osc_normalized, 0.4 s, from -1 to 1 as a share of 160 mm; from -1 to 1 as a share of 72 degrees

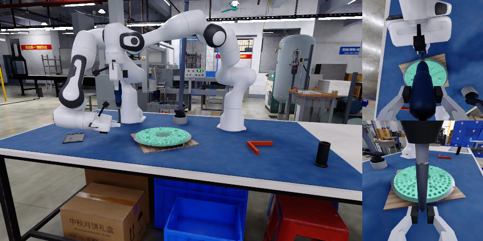R 493 -209 103, -47 87 -17, 88 47 0, 14. L 489 -201 289, 0 0 -100, -93 -38 0, 36. Camera 1406 326 380, -95 -21 -24, -22 97 1

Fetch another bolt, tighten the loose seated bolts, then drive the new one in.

[0.000, 0.000, 0.000, 0.000, 0.000, 0.000, 0.65, -0.001, 0.000, 0.083, 0.004, -0.003, -0.048, 0.33]
